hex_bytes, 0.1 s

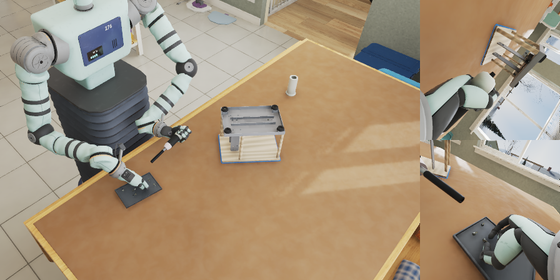R -241 1128 850, 23 93 29, 78 0 -62, 4, tips 15 27 90, 15 52 91, 5 37 53. L -78 1003 1010, 60 -67 -43, -62 -73 28, 0, tips 31 -54 86, 16 -29 63, 5 -27 61. Base. Camera 1892, 1 72 69, 100 -1 0

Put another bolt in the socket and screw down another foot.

800800800800800800F768008008008008008008007F0807800800800800800800FFF800800800800800800800800800800800800
